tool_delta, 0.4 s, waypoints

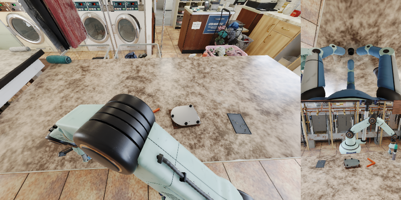R -324 624 135, 1 100 -1, -3 1 100, 32, tips 0 -24 133, 21 11 133, -21 12 133. Base. Camera 639, 0 78 62, 100 0 0

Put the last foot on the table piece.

R499500515500500500501t500500500i500500500m501499500 B500500500
